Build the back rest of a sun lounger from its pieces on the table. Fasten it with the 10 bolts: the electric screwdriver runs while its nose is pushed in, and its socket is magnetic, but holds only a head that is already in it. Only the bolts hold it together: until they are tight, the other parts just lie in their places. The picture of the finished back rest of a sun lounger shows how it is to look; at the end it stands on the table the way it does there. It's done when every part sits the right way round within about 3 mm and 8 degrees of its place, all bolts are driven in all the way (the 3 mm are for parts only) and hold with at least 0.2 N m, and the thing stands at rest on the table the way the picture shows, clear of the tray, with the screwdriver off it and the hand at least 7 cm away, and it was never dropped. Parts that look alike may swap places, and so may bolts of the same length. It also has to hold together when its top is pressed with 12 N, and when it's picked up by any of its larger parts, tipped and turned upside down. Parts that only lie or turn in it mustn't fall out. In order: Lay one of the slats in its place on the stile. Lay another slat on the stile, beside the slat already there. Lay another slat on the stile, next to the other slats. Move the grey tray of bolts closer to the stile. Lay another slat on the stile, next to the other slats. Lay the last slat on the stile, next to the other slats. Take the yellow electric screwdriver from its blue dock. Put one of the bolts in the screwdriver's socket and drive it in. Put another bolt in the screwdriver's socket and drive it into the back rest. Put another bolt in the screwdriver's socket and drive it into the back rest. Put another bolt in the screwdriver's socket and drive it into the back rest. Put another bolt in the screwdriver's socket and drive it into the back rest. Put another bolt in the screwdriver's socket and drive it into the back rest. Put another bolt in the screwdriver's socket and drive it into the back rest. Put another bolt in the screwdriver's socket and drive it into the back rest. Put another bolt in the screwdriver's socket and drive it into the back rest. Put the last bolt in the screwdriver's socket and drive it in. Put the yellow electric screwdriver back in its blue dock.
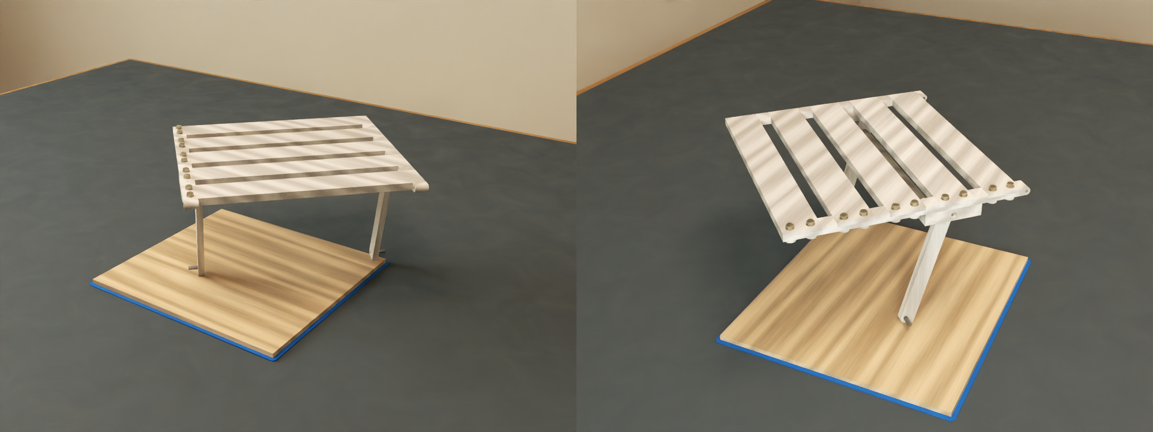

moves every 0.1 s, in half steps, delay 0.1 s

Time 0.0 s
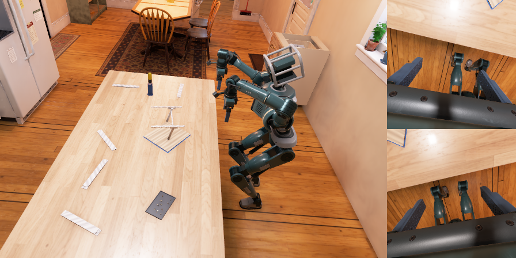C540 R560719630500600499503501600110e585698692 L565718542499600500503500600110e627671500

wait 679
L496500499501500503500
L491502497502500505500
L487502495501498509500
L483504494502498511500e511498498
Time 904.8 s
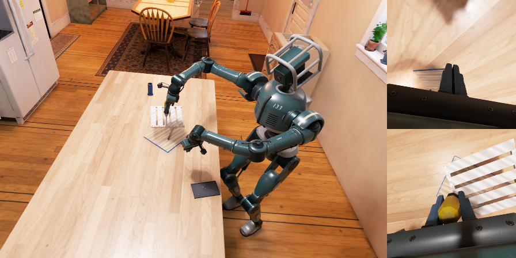C540 R477731561470596500500500600028e535682622 L514759507483593533412501452002e589701455

hold
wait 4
R499508502499500497500
R496508511491500495500
R491506520483500489500
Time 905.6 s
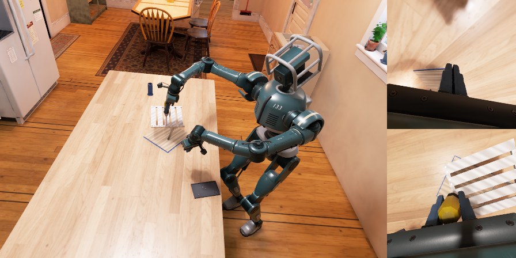C540 R477731561471596499500501600028e535682622 L514759507483593533412501452002e589701455

R486508527474500484500
R484510533470500483500
R483512534468500482500
R483514534468500482500
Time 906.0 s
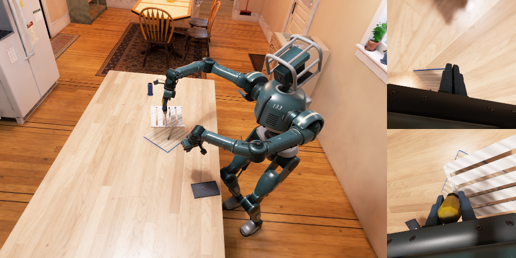C540 R473732568483596476501525597028e539686630 L514759507483593533412501452002e589701455

R485514531470502483500
R488510528475502487500
R491498518486500493500
R493484512
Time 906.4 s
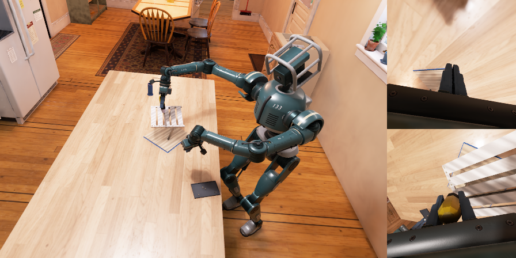C540 R470734574492591459505541591028e540688632 L514759507483593533412501452002e589701455

R495474509
R495476509
R496486505
R499494502
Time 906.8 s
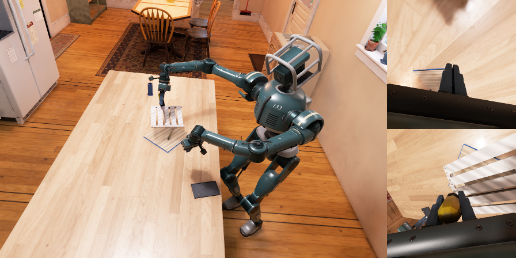C540 R469730576493591459505542591028e540688631 L514759507483593533412501452002e589701455

hold
hold
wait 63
R501492498
R504480495501502498500
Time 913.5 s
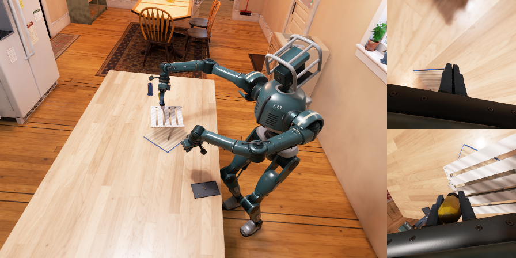C540 R469729576493591459505542591028e540687631 L514759507483593533412501452002e589701455

R512466483499506496500
R525456466500508494500
R536454447500510494500
R547464428501512492500e497480490
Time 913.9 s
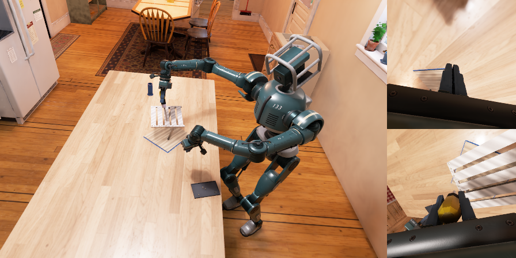C540 R473722570494591459511541591028e539685630 L514759507483593533412501452002e589701455

R554476415501512492500
R557488412501510492500
R556498414498510493500
R557506412498510493500e486490474
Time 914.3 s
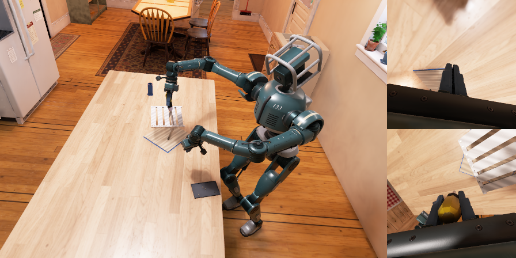C540 R485718552495592461521539590028e537682626 L514759507483593533412501452002e589701455

R554514415501512492500
R551524416501512492500
R546536425501510492500
R537538439500508494500
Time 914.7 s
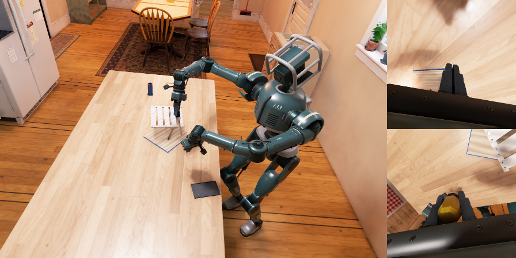C540 R497722534497592462531537588028e534681618 L514759507483593533412501452002e589701455

R526534458499506496500
R514522478
R505514491
R501504496
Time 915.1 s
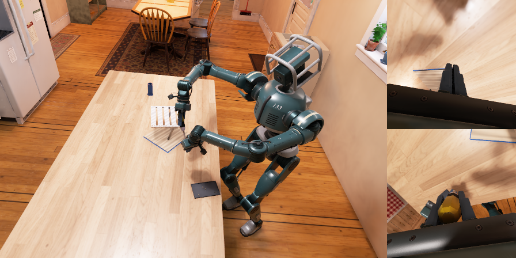C540 R502729526499593462535536587028e532683615 L514759507483593533412501452002e589701455

hold
hold
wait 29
L500498500
L499494504
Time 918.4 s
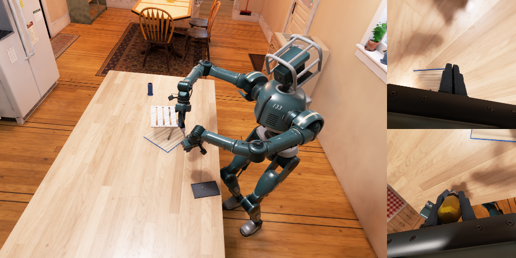C540 R502729526499592462535536587028e532683615 L514759507483593533412501452002e589701455

L498490506
L498488506
L499490504
L499492504502498501500
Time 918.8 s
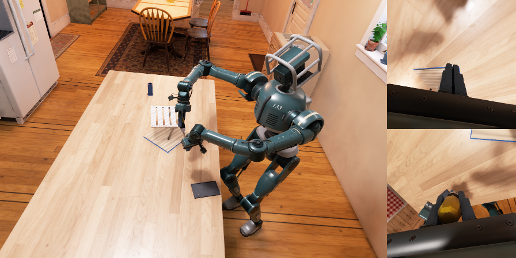C540 R502729526499592462535536587028e532683615 L513757508483593533412501452002e589700455

L497494503
L497494501499492504500
L499494502495486507500
L501494503494482511500
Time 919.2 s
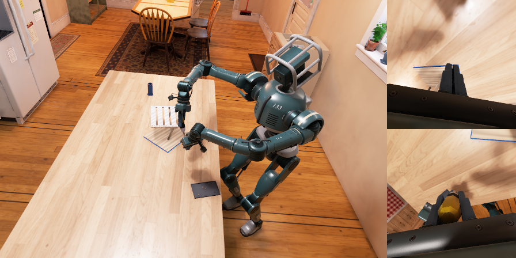C540 R502729526499592462535536586028e532683615 L513756509481593533413500450002e589700455

L501496503497484509500
hold
R500500500500502500500 L498498499501498503500
hold
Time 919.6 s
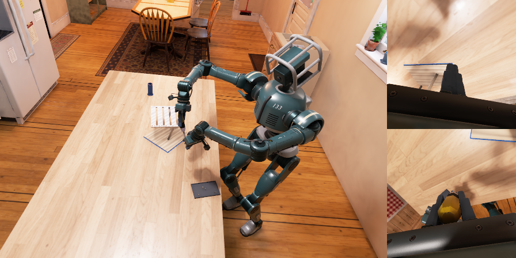C540 R502729526499592462535536587028e532683615 L513756509472592527419493441000e590698453

hold
hold
hold
hold
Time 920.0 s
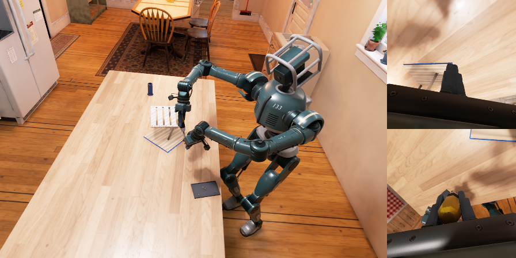C540 R502729526499593462535536586028e532683615 L513756509472592527420493441000e590698452

hold
hold
hold
hold
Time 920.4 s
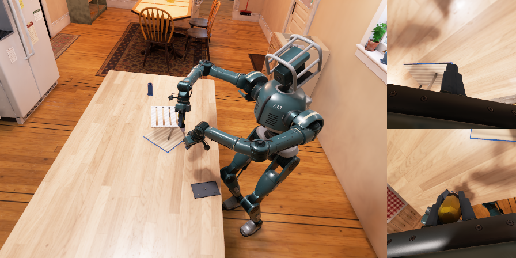C540 R502729526498592462535536586027e532683615 L513756509472592527420493441000e590698452

hold
hold
hold
hold
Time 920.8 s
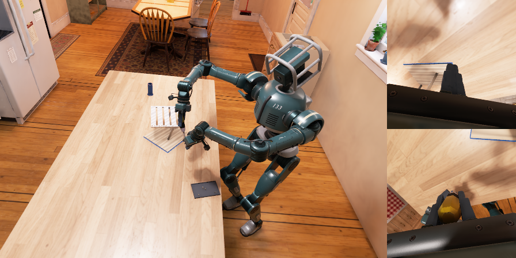C540 R502729526498592462535536586028e532683615 L513756509472592527420493441000e590698452

hold
hold
hold
hold
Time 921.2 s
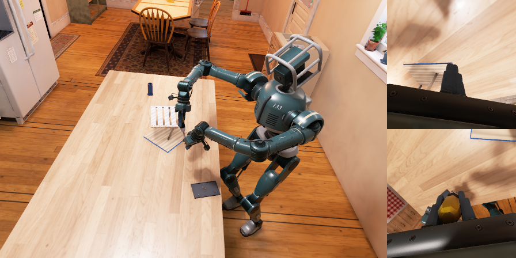C540 R502729526499592462535536586028e532683615 L513756509472592527420493441000e590698452

hold
hold
hold
hold
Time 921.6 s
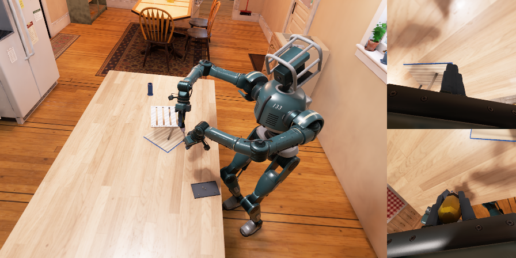C540 R502729526499592462535536586028e532683615 L513756509472592527420493441000e590698452

hold
hold
hold
hold
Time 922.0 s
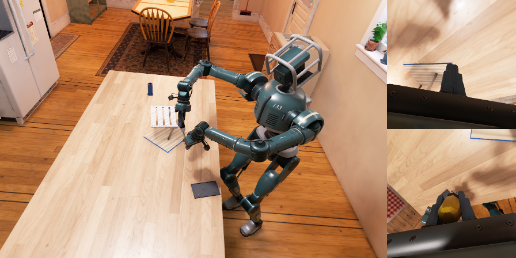C540 R502729526499592462535536586028e532683615 L513756509472592527420493441000e590698452

R501502498
R502500501 L502498501500500500500
Re502492501 L501498503
Le497492501
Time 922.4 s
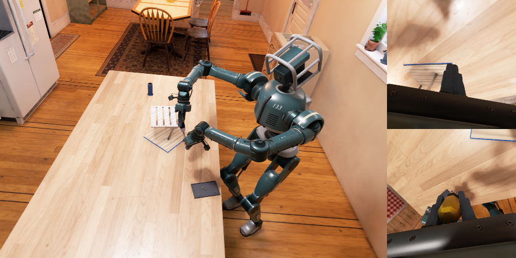C540 R502729526499593462535536586028e532682615 L513756509472592527420493441000e590698452

R501500498
L501502498
L501506496
L503510492
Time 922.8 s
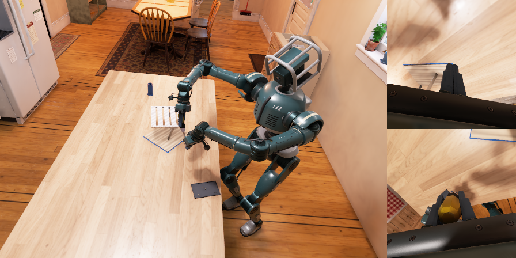C540 R502729526499593462535536586028e532682615 L513756509472592527420493441000e590697452

L503512492
L504512495
L503504499
hold
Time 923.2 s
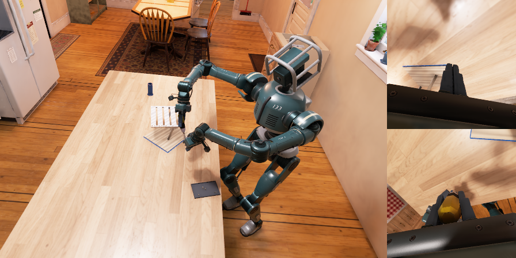C540 R502729526499593462535536586028e532683615 L513758508472592527420493441001e591698451

hold
L500500500
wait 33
L499498502506512496500
L497494503516532486500
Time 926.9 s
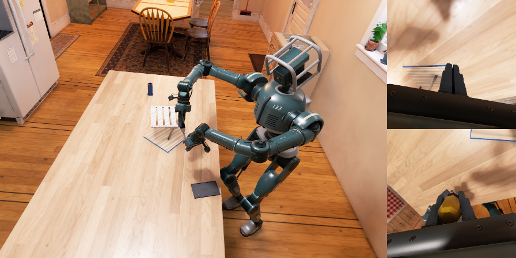C540 R502729526499593462535536586028e532683615 L514758508473592528419493442002e591699452

L497492503517532487500
L499494504508516495500
L499494504499500502500
L499494504496490505500
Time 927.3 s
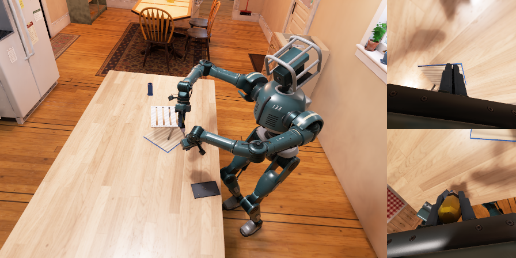C540 R502729526499593462535536586028e532683615 L513757508485590540410504456002e589701455

L499494502497484509500
L499496502496482511500
L500498500497486508500
L502498501499494504500
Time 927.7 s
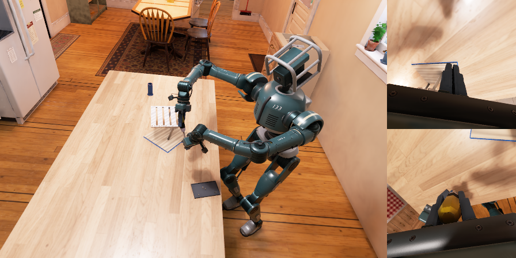C540 R502729526499593462535536586028e532682615 L513756509475591535415497447002e591699452

hold
hold
hold
hold
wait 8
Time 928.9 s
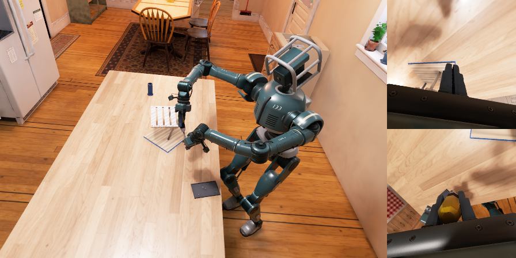C540 R502729526499592462535536586028e532683615 L513756509473590533417495445002e591699451

hold
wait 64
L500498500500500500514
L500500500500500500510
hold
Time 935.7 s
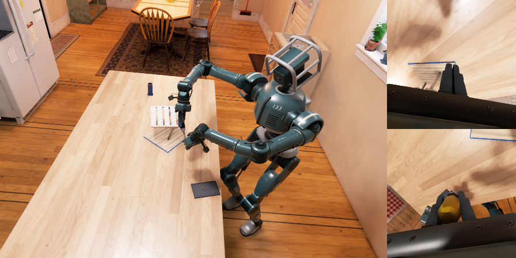C540 R502729526499593462535536586028e532683615 L513756509473590533417495445006e591699451

R500498500 L500502500
hold
R499494502 L504498495500498500500
R498490506 L509494488501496498500
R494482511501500503500 L520490473501490492500
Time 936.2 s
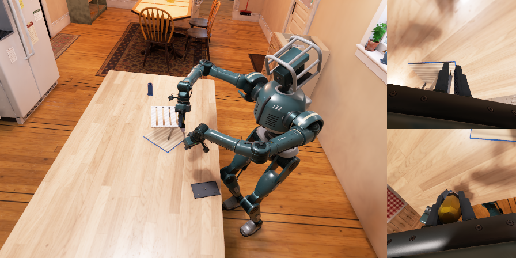C540 R502729526499593462535536586028e532682615 L513756508473590533417495444012e592698450

R489474519505500504500 L537486456500480481497
R484468533511500506500 L553492436500466470506
R478468543516500510500 L565504426501454462500
R471470551519500511500 L573516422500450460500
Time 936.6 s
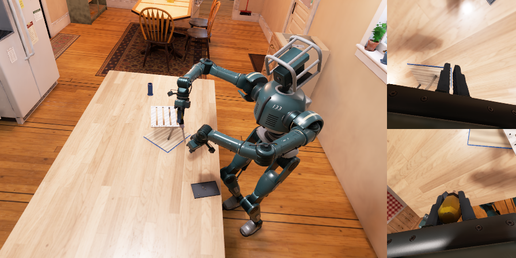C540 R499723531495594467534532588028e533679616 L523754497482594529430509429008e597695441

R467476556521500512500e506476506 L575528423495450460500
R466482560521502512500 L574538425493450461500
R468486561521502512500 L570546430492450463500
R467492562521500512500 L569556433488448464500
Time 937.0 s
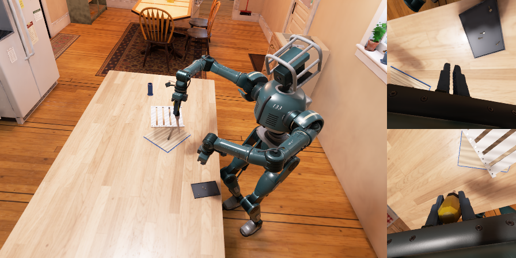C540 R491719544486597483532521592028e535675618 L539760481500597523467522408008e605695432

R464496564523500513500 L567562437485448465500
R467506562524500511500 L561570443482448466500
R470518553524500511500 L551574453480448467500
R478526539520500509500 L540574466480454472500
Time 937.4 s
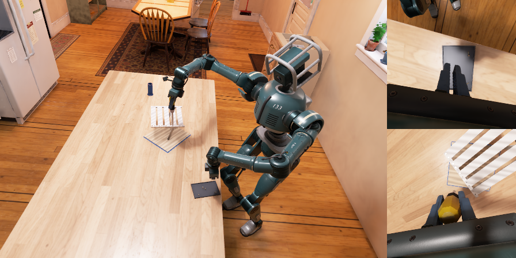C540 R485719556478598498530509595028e536675620 L551772469516597517506516401008e608698430

R487528523512500507500 L525568477482464479500
R494522511507500505500 L516552486488476487500
R499514504 L506532494494490494500
R500506500 L501514498
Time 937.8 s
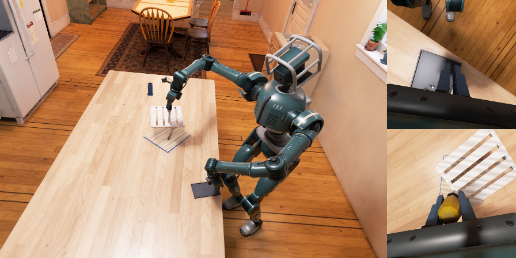C540 R481724562473596508530501595028e536677621 L558787464528595511535501406008e606704432

L500506500500500500500
L500500500
R503498499
hold
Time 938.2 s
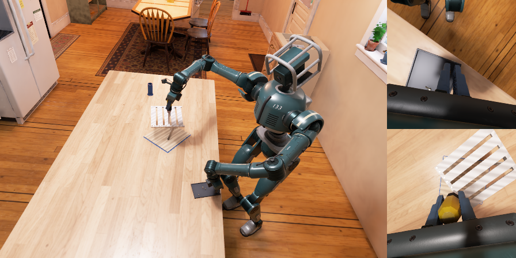C540 R481725562473596508530500595028e535677620 L558789463529595511536500407008e606705433

hold
R500498500
hold
hold
hold
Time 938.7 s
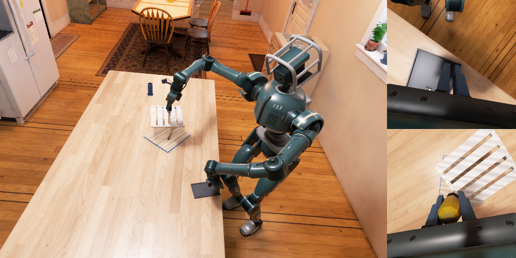C540 R481725562473596508530500595028e535677621 L558789464529595511536500407008e606705433

hold
hold
hold
hold
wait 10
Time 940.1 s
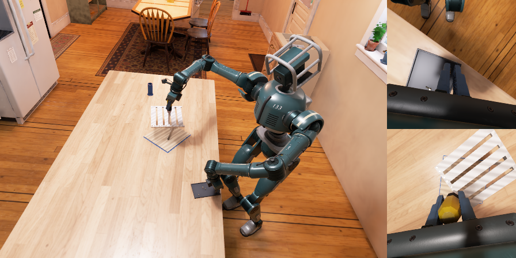C540 R481725562473596508530500595028e535677620 L558789464529595511536500407008e606705433

hold
hold
hold
hold
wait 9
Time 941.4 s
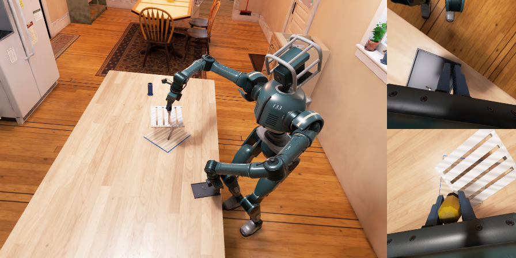C540 R481725562473596508530500595028e535677621 L558789464529595511536500407008e606705433

hold
hold
hold
hold
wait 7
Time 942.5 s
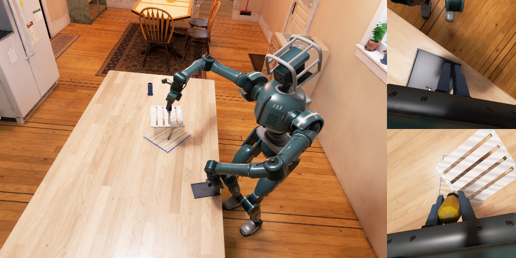C540 R481725562473596508530500595028e535677621 L558789464529595511536500407008e606705433

hold
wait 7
R500500500 L500504500
R500506500 L502510501500498500500
R500510500 L502514501
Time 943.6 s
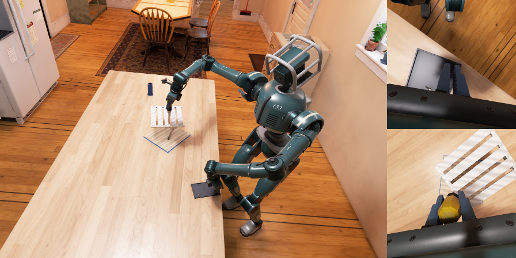C540 R481726562473596508530500595028e535677620 L558789464529595511536500407008e606706433

R500508500 L500514500500498500500
R500506500 L500512500
R500506500 L500510500
R500504500
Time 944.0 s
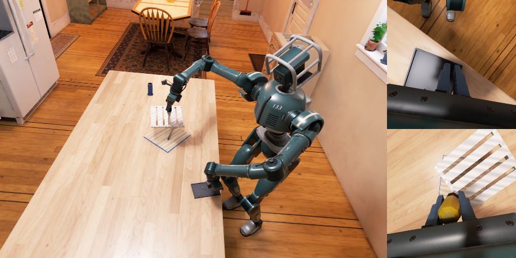C540 R481728562473596508530500595028e535678621 L558792464529595511537500407008e606707434

hold
hold
hold
hold
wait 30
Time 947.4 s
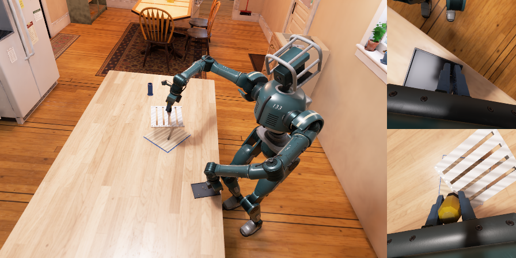C540 R481728562473596508530500595028e535678621 L558793464529595511537500407008e606708434

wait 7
L502502501500500500492
R502500501
Re502494501 L501502498
R502502501 L501502498
R500502500
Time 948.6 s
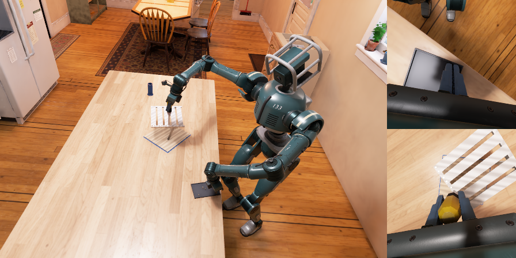C540 R481729562472596508530501595028e535678621 L558793464529595511537500407002e606708434

R500504500
R500504500
R500504500
R500506500
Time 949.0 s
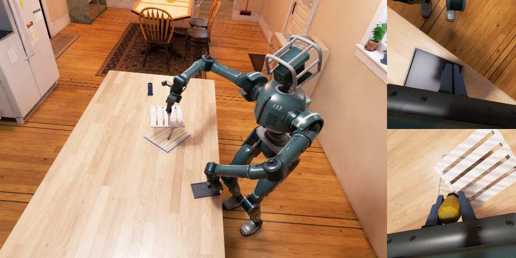C540 R481729562472596508530501595028e536678621 L558793464529595511537500407002e606708434

R500510500
R498512499
hold
R500510500
